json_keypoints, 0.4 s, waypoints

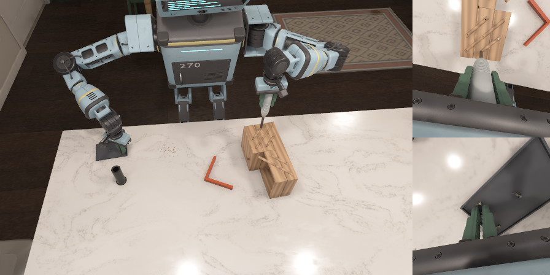R 341 -404 15, 1 0 -100, -43 -91 0, 6. L 375 242 311, 1 0 -100, 1 -100 0, 32. Base. Camera 1159 -60 1166, -60 4 -80, 8 100 -1
{"right": {"points": [340.5, -403.4, 135.1, 347.1, -391.8, 15.1, 335.9, -415.7, 15.1]}, "left": {"points": [374.1, 242.8, 431.0, 375.0, 216.2, 311.1, 374.7, 268.6, 310.9]}, "base": [0.0, 0.0, 0.000]}

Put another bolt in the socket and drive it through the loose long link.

{"right": {"points": [340.2, -403.7, 134.0, 346.8, -391.9, 14.0, 335.2, -416.5, 14.1]}, "left": {"points": [374.2, 242.8, 426.6, 374.9, 231.8, 306.7, 374.8, 253.0, 306.6]}, "base": [-0.1, -0.1, 0.000]}
